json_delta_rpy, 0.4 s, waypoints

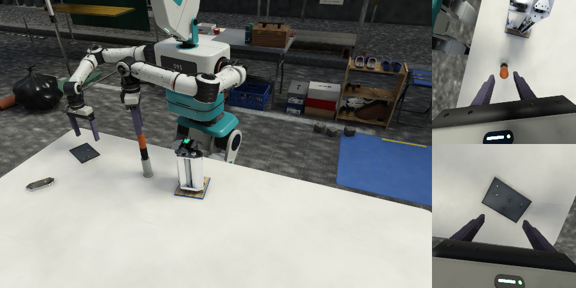R 437 -392 76, 0 0 -100, 19 -98 0, 110. L 432 8 251, 0 0 -100, 76 65 0, 54. Base. Camera 1114 838 887, -68 -45 -58, -54 84 -2

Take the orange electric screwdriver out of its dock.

{"right": {"position": {"x": 0.2, "y": 0.3, "z": 0.2}}, "left": {"position": {"x": 1.5, "y": -1.8, "z": -118.3}}, "base": {"forward": -0.2, "left": 0.0, "turn_left": 0.0}}
